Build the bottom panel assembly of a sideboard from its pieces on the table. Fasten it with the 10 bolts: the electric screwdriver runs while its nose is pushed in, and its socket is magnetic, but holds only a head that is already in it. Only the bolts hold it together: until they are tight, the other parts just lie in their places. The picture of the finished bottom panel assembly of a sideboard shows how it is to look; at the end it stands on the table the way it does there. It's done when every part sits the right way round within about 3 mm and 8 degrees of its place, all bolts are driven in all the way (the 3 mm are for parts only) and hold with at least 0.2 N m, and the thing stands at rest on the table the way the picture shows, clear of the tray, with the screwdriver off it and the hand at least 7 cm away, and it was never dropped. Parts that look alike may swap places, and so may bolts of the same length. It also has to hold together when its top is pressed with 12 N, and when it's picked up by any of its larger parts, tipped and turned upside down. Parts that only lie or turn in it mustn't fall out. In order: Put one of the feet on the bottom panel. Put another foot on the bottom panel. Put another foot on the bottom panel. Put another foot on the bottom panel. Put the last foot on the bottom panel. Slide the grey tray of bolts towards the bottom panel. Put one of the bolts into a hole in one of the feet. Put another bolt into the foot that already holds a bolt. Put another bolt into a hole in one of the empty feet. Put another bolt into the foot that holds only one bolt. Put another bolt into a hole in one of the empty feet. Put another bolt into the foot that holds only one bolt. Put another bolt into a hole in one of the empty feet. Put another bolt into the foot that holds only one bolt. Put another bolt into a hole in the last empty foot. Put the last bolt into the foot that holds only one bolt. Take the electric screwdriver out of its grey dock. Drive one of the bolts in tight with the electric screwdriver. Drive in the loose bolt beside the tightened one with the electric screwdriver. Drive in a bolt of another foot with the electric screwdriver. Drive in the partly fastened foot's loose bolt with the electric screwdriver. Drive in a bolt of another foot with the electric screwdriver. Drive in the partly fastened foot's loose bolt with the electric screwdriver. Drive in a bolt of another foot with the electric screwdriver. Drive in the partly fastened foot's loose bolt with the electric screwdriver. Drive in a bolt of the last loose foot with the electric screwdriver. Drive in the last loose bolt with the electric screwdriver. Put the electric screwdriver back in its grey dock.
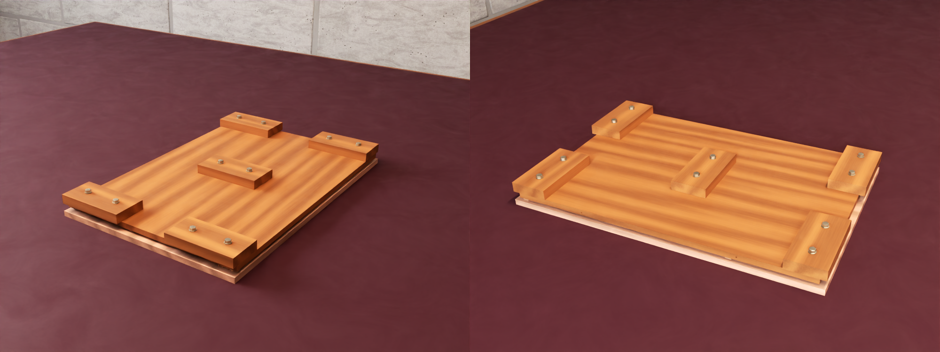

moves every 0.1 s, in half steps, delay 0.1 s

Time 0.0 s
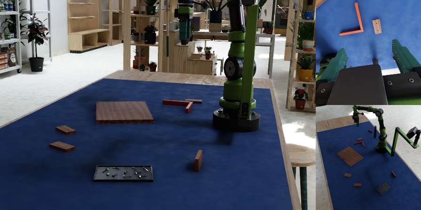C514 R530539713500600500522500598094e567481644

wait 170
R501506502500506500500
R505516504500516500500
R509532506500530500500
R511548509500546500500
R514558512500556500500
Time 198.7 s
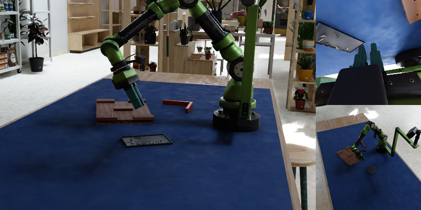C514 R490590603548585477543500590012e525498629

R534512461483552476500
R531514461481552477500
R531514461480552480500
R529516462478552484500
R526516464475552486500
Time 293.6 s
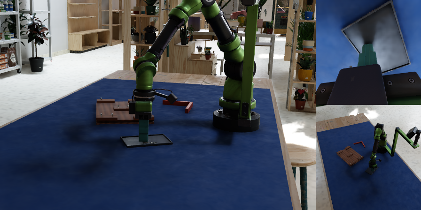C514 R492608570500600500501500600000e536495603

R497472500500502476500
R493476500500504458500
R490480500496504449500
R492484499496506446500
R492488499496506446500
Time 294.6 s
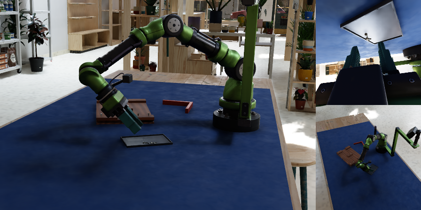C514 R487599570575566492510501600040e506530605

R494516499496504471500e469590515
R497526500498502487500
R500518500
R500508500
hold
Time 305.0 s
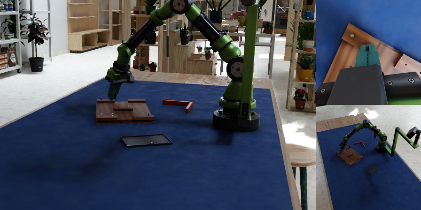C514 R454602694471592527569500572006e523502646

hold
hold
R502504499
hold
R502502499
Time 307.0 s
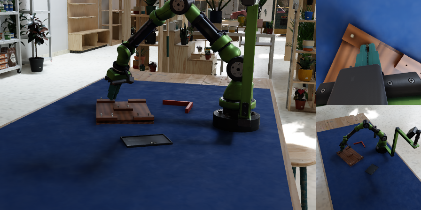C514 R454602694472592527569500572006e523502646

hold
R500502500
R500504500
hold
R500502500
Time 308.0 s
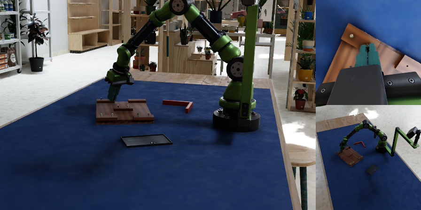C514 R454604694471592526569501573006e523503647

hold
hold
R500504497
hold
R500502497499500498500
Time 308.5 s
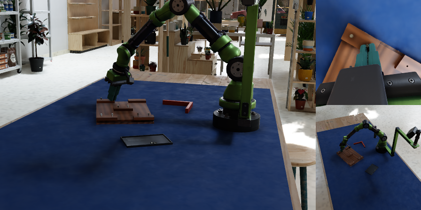C514 R454604694472592526569500573006e522503647

hold
R500500500500500500500
hold
hold
hold
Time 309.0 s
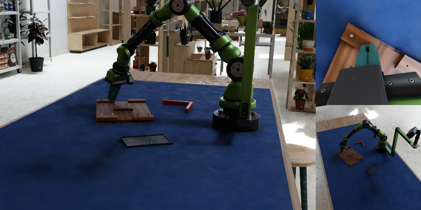C514 R454604694472593526569500573006e522503647

hold
hold
hold
hold
hold
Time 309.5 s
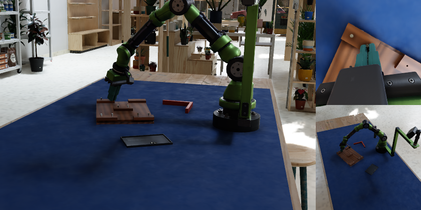C514 R454604694472593526569500573006e522503647

hold
hold
hold
hold
hold
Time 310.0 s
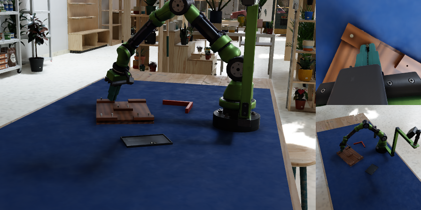C514 R454604694472593526569500573006e522503647

hold
hold
hold
hold
R500498500
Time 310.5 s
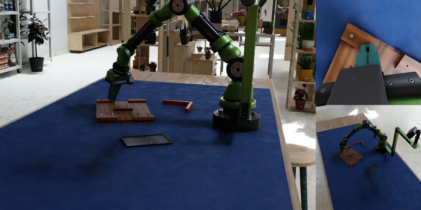C514 R454604694472593526569500573006e522503647

hold
R498498501
R500498503500500500514
R500500503500500500512
R500500500
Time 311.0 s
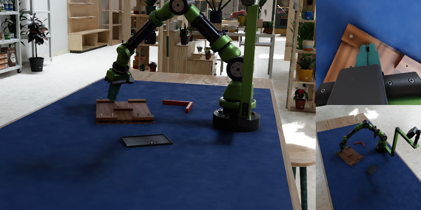C514 R454603694472593526569500573006e522503647

hold
hold
hold
hold
hold
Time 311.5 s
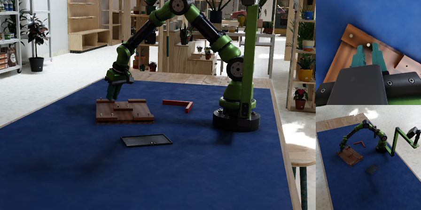C514 R454603694472592526569500573018e522503647

hold
hold
hold
hold
hold
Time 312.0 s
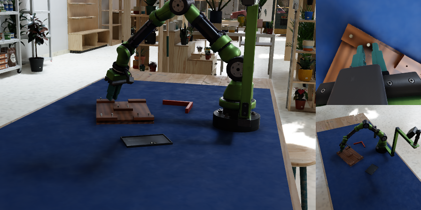C514 R454603694472593526569500573018e522503647

hold
hold
hold
hold
hold
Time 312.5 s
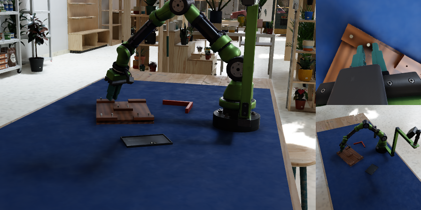C514 R454603694472593526569500573018e522503647

hold
hold
hold
hold
hold
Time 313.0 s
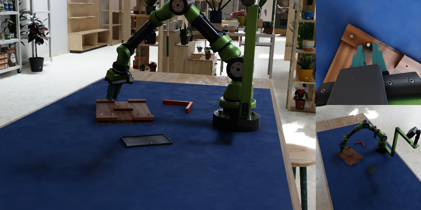C514 R454603694472593526569500573018e522503647

hold
hold
hold
hold
hold
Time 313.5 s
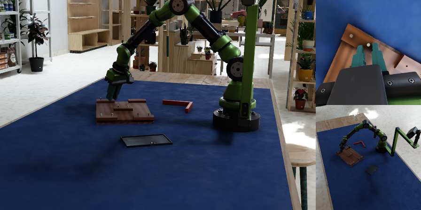C514 R454603694472593526569500573018e522503647

hold
hold
hold
hold
hold
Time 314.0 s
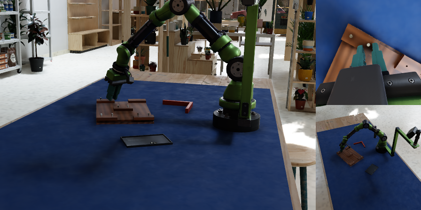C514 R454603694472593526569500573018e522503647

hold
hold
hold
hold
hold
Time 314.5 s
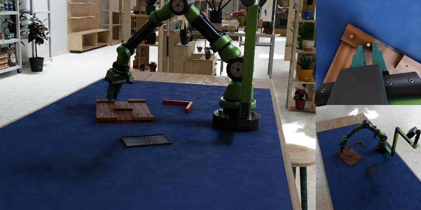C514 R454603694472593526569500573018e522503647

hold
hold
hold
hold
hold
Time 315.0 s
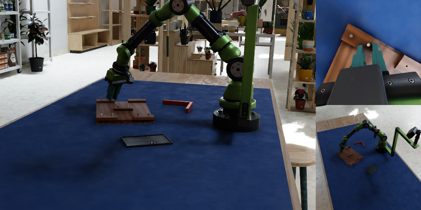C514 R454603694472593526569500573018e522503647

R500498500
R500484500
R502466496500498500512
R510456469499490498500
R518456436497482495500
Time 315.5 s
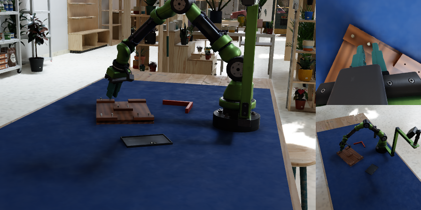C514 R454598693472593525568500574018e526499645

R523466415495476493500
R527474407495472493500
R529478403495470493500
R529480400494472492500
R531484399496472491500
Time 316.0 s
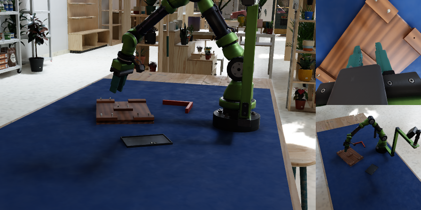C514 R461590672472595516550500587030e536491639

R532488401496470491500
R535490401496470491500
R536492398497470492500
R536496398497470492500
R532498401497472490500
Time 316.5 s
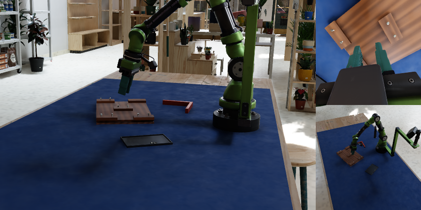C514 R472586641477597505521500598030e548484631

R532502403497472490500
R532506403499470491500
R532508403499470491500
R530508405499470491500
R533510405501472492500
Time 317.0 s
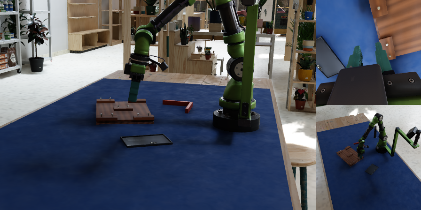C514 R482588614485599499492500600030e551483626

R533516402501472492500
R533520402501470492500
R535520404501472492500
R535524404501472492500
R535528404501472492500
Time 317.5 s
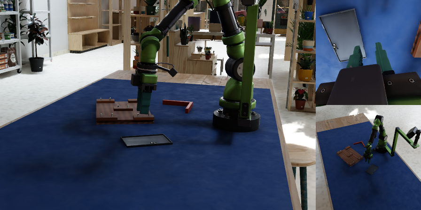C514 R492592588493600498465499594030e546486619

R534526410503472493500
R529524417503474493500
R518526443501482494500
R509528471500492497500
R502518489
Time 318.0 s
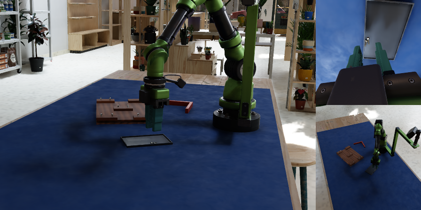C514 R500600567500600500446500584030e538491610

hold
hold
R498500501500498500500
hold
R500500500
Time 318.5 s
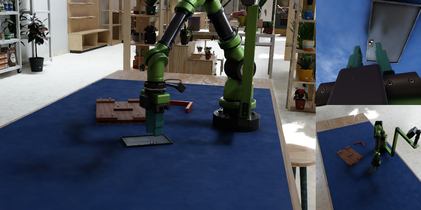C514 R500601566500600500445500583030e538491609

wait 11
R500506500500500500470
R498518501
R498524501
R498524501
R497518500
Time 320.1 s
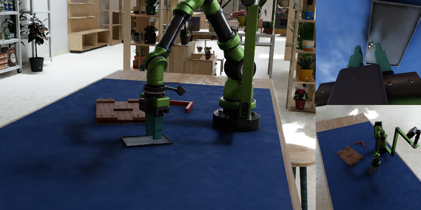C514 R499605566500600500445500583014e535493608

R498514501
R500508500
hold
R500500500
hold
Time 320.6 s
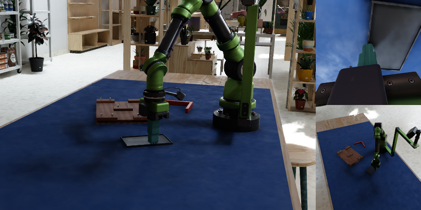C514 R499608567500600500445500583000e534494607

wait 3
R500502500
hold
R500502500
R498502504
R493502510
R493502515
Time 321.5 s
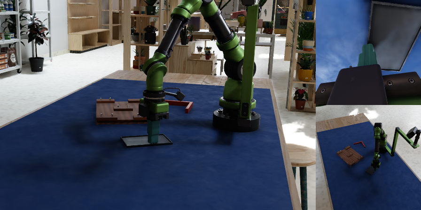C514 R499608567500600500445500583000e534494607

R493502515
R493502515
R493502515
R492502513
R492502513
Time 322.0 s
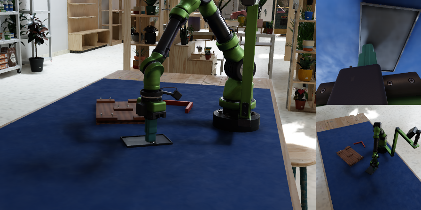C514 R497609571500600500445500583000e533494610

R494502509
hold
hold
hold
hold
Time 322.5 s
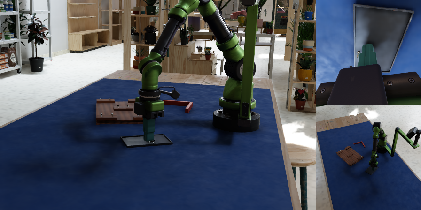C514 R496609573500600500445500583000e533494610

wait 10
R500492500
R501476502502502499500
R501470502508504487540
R501476502518508470500
R506482501523512459500
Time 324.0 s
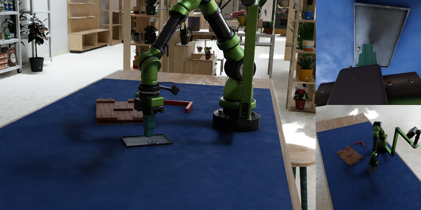C514 R496604573507600505447500585000e532495610

R507484500523514454500
R507486500524514451500
R507488500524514451500
R507490500524514451500
R506492498521512450500
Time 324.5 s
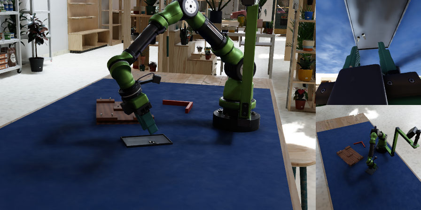C514 R497600573546586522457500590040e520508603

R505496497518512450500
R503498498517512451500
R502506496512510462500
R500520497508506480500
R502524499504502492500
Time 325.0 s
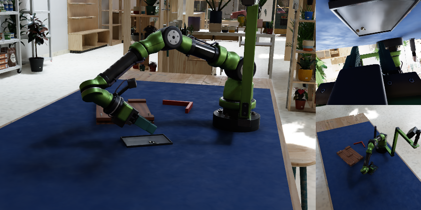C514 R498600572581552527468500595040e508535596

hold
R500504500
hold
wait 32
R500500500500500500490
R500498503497498507500
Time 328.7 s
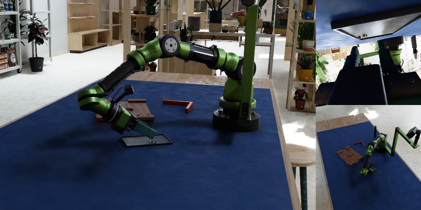C514 R498602572582551527469500595040e507536596

R500496503494494516500
R500492500489490530500
R502490499484486543500
R499490498480484551500
R496490498475482555500
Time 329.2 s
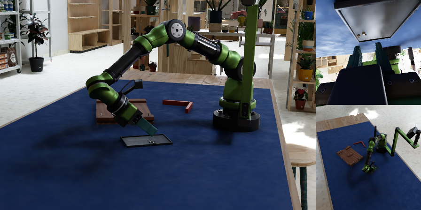C514 R498601572567569528462500592030e513522598

R495492496474482556500
R493494497472482554500
R494496495473482551500
R495498493472482550500
R497506495475486537500
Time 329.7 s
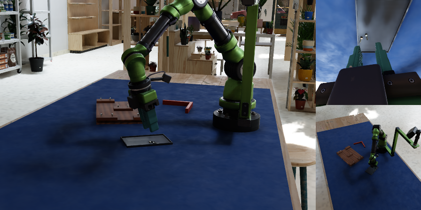C514 R498599571515598510445500584030e535493609

R496518498485492523500
R497518500493496510500
hold
R500502500
hold
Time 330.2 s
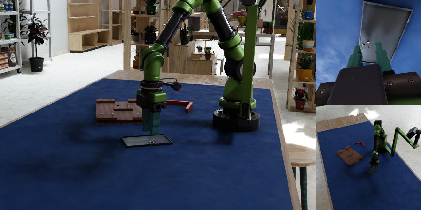C514 R497602571500600500441500581030e537491611

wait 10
R500500500500500500470
R500506500
R500518500
R498524501
R497524500
